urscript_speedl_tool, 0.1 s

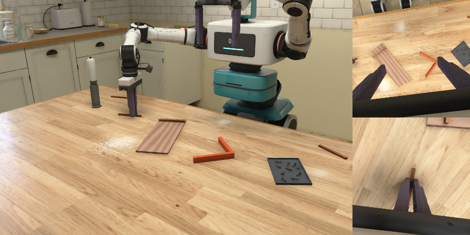R -201 502 1400, 0 100 0, -31 0 -95, 9. L 130 180 1180, 0 100 0, 76 0 -64, 128. Base. Camera 1275, -1 35 94, 100 3 0

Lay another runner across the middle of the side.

speedl(in_tool([0.000, 0.000, -0.030, 0.00, 0.00, 0.00]), a=5) # right
rq_move(243) # right
speedl(in_tool([0.000, 0.000, 0.000, 0.00, 0.00, 0.00]), a=5) # left
rq_move(0) # left
set_base([0.000, 0.000, 0.00])
